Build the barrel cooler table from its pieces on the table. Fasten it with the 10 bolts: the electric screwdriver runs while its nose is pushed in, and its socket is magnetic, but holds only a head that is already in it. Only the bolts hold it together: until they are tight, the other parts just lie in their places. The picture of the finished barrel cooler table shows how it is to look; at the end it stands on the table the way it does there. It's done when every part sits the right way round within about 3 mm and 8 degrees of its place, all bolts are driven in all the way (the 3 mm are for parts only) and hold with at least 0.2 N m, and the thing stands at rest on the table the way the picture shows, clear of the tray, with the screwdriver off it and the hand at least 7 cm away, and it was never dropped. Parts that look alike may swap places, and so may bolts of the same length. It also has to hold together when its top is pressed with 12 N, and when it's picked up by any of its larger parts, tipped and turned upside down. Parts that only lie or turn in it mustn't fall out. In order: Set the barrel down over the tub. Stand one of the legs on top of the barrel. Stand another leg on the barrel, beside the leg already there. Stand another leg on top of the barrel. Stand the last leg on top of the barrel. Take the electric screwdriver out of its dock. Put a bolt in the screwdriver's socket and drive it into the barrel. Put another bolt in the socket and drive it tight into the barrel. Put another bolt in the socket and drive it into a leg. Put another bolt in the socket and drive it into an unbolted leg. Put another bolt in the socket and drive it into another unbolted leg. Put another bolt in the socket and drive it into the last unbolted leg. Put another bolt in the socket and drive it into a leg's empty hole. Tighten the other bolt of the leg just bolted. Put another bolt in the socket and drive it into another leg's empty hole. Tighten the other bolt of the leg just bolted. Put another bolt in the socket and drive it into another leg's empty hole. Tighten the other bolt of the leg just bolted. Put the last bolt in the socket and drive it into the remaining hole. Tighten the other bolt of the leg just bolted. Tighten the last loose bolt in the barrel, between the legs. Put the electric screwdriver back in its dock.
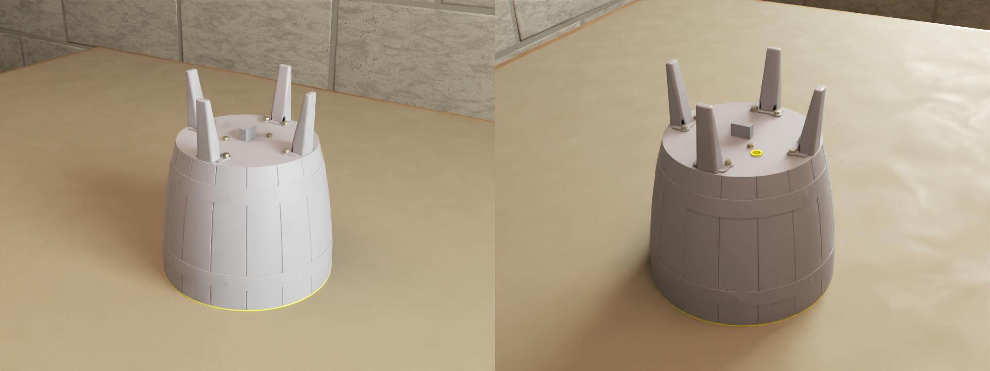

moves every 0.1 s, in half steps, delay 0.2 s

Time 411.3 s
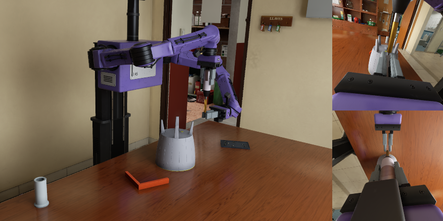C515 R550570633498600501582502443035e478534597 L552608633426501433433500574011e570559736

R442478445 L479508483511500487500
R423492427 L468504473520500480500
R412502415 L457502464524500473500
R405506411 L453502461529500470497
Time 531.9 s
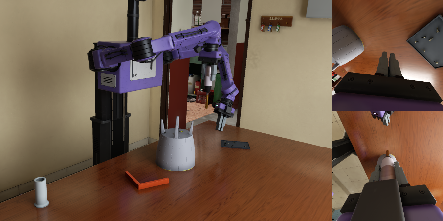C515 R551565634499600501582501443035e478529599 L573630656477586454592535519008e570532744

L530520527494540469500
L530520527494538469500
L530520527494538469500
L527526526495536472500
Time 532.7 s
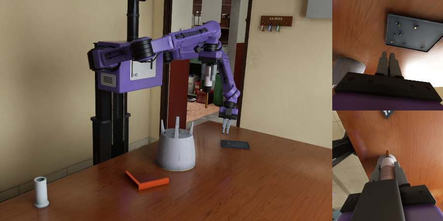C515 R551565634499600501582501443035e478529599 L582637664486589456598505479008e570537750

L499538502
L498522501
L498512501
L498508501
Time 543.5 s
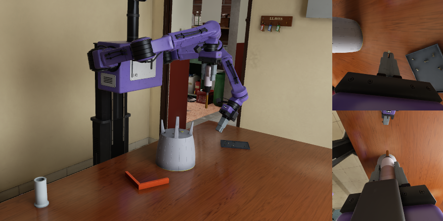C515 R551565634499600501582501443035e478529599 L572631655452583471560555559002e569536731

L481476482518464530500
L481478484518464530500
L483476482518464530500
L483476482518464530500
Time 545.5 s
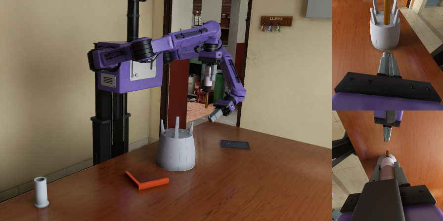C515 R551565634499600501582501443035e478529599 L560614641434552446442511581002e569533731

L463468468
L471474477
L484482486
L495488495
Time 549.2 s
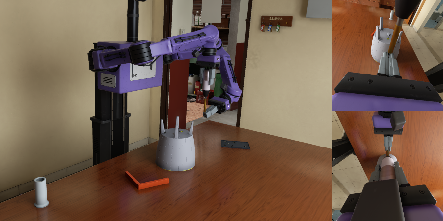C515 R549570634499600501582501443035e476532597 L552607634431537438433500574003e569534731

L497496497467498533500
L497496497469498533500
R499500502 L498496499477500524500
R499496502
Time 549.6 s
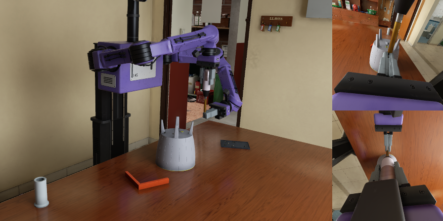C515 R550570634499600500582501443035e476533597 L552607633426510433433500574003e571550733

R496492501 L498496501493500506500
R496488501
R500488500
R504486501 L498502501
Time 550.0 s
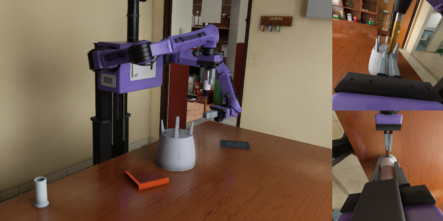C515 R549570634499600500582501443035e477532597 L552607633426502433433501574002e570554732

R509488504
R510490506
R508492506
R505494503
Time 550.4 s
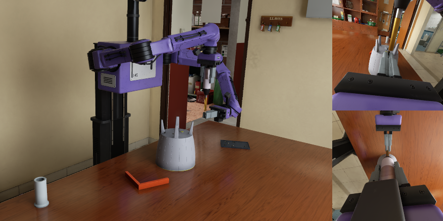C515 R550568634499600501582502443035e477531598 L552607633426501433433501574002e570554732

hold
R500496500
hold
hold
hold
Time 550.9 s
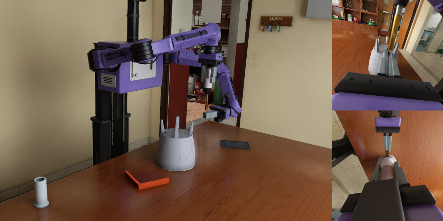C515 R551568634499600501582501443035e478531599 L551607633426501433433501574002e570554732

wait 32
R495500497
R492504492
R489508488
hold
R495504495
L501498502
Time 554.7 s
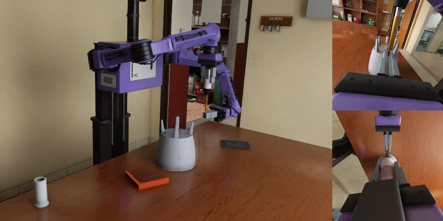C515 R550568634499600501582501443035e477531598 L552607633426501433433501574002e570554732

R498502501 L501498502
hold
R498502501
R500502500
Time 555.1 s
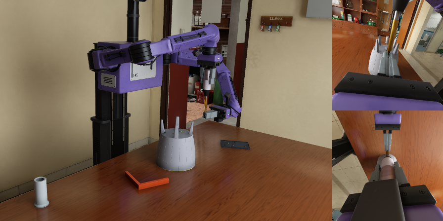C515 R550569633499600501582501443035e476532597 L552607633426501433433501574002e570554732

R500504500
R500506500
R500508500
R500512500
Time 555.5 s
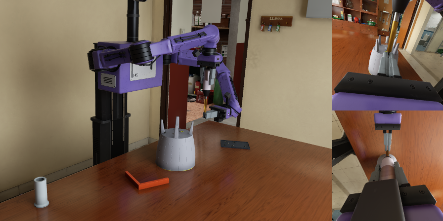C515 R550570633499600501582501443035e476532597 L552607633426501433433501574002e570554732

R500512500
R499512498
L498494501499500502500
R498508499
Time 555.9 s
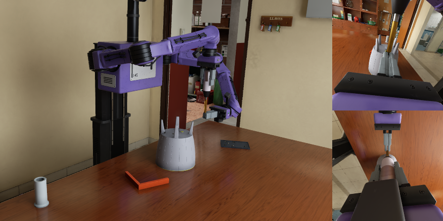C515 R550571633499600501582502443035e477533597 L552608633426502433433501574002e570554732

R498502501
R498498501
R500494500 L500496500498500501509
R500494500
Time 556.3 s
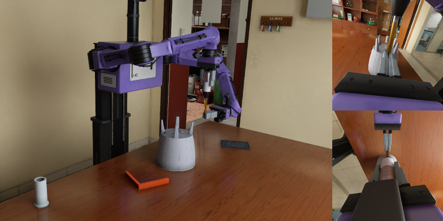C515 R550571633499600501582502443035e476533597 L552608633426502433433500574003e570554732

R500494500
hold
L498498501
hold
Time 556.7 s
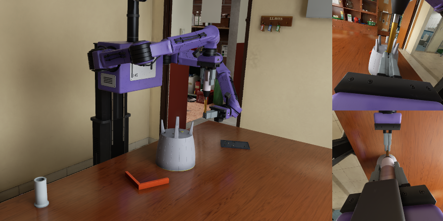C515 R550571633499600501582502443035e477532597 L552607633426501433433501574003e570554732

hold
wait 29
L500500500500500500515
L500500500500500500509
hold
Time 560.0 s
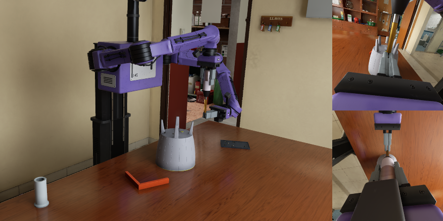C515 R550570633498600501582502443035e477532597 L552607633426501433433501574003e570554732

L498500501
R498492501 L498502501
R498476501 L498508501
R493458496 L498512499502500499500
R479458476 L492514494505500495500
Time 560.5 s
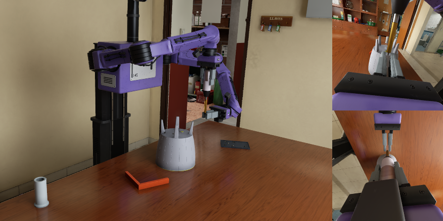C515 R550570633499600501582501443035e476533597 L552607633426501433433501574012e570554732

R462468450 L484510486510500489500
R443486424 L469508475516500481500
R428498407 L457506464523500476500
R419506397 L448506458529500470500
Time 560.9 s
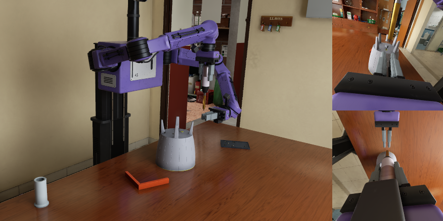C515 R547565629499600500582501443035e474529595 L550609632426505433433500574012e570554731

R418512399 L445508456532500465497
R428520413 L445506456534500462509
R444532434 L445506456534500462497
R465550460 L448504458532500465497
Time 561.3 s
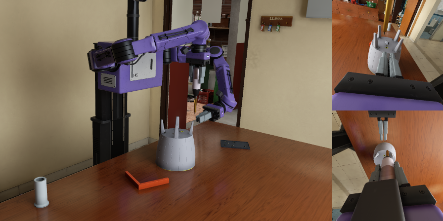C515 R533566611499600501582501443035e457531582 L541610625429530436433500574009e569542724

R484564479 L453506461529498468500
R496566491 L457510462524498473500
R501560498 L457514462517500479500
R500542500 L457520462
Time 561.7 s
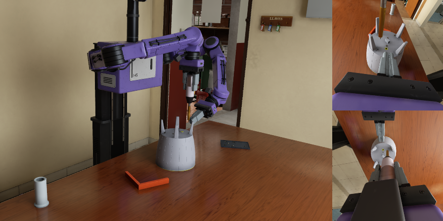C515 R529574606499600501582501443035e452535579 L534611619436550442433500574002e565532716

R500526500 L457524464505500495500
R500514500 L466524472
R500508500 L477520481
R501506502 L489514490
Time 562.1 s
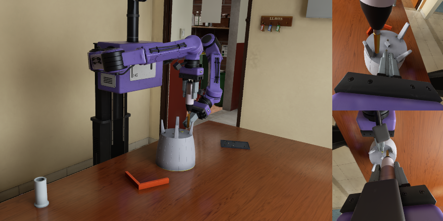C515 R529581606499600501582501443035e452539578 L527614613440558446433500574002e559528707

R500504500 L495508495
L498506499
L498506501
L498506501
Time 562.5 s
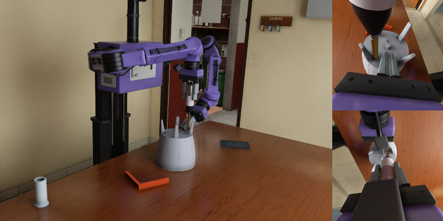C515 R529583606499600501582502443035e451540577 L525616611440558446433500574002e558530704

L498506501
hold
hold
R500498500
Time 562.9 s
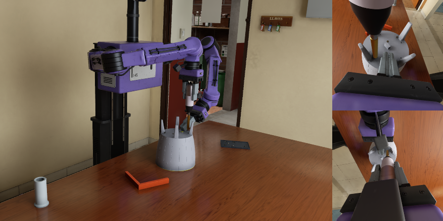C515 R529583606499600501582501443035e451540577 L525617611440558445433500574002e558531704

hold
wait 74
R502500499
R503502497
R503504497
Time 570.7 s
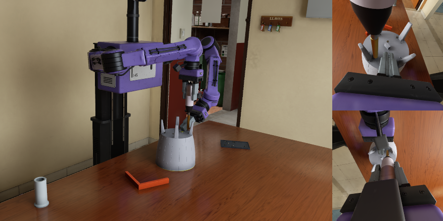C515 R529583606499600501582501443035e451540577 L525617611440558445433500574002e558531704

R503504497
hold
R501502498
R501502498
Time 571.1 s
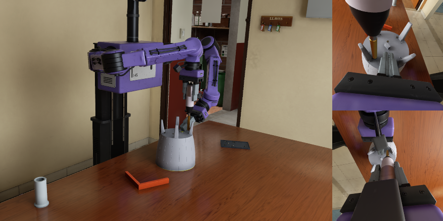C515 R529584605499600501582501443035e452541577 L525617611440558445433500574002e558531704

hold
hold
R502500499
hold
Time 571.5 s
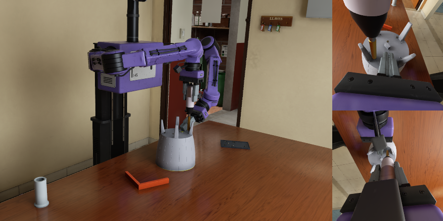C515 R530584605499600501582501443035e452541577 L525617611440558445433500574002e558531704

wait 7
R500500500
R498502501
hold
R500502500
hold
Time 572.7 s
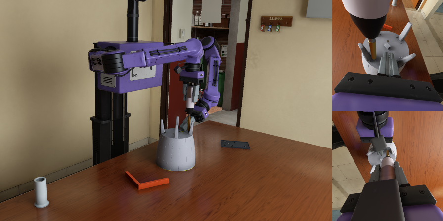C515 R530585605499600501582501443035e452541577 L525617611440558445433500574002e558531704

R502502499
hold
R499502498
hold
hold
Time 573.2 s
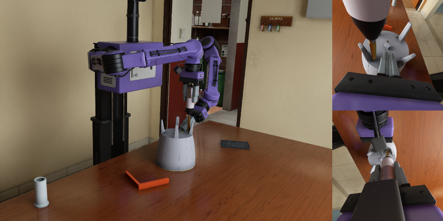C515 R530585605499600501582501443035e452542577 L525617611440558445433500574002e558531704

hold
R500504500
hold
hold
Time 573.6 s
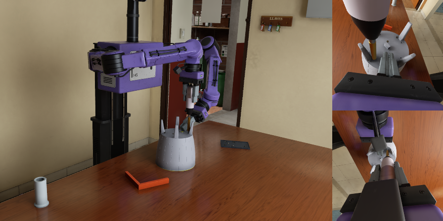C515 R530585605499600501582501443035e451542577 L525617611440558445433500574002e558531704

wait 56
R501502498
R501500498
R501498498
R501496498
